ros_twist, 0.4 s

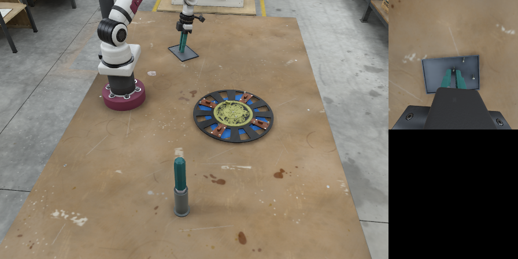R 187 387 780, -17 -9 -98, -45 89 0, 11. Camera 385 -996 1563, -7 72 -69, 100 10 0

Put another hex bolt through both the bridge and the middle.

twist: {linear: {x: 0.001, y: 0.001, z: -0.006}, angular: {x: 0.00, y: 0.00, z: 0.00}}
gripper: {position: 0.011}
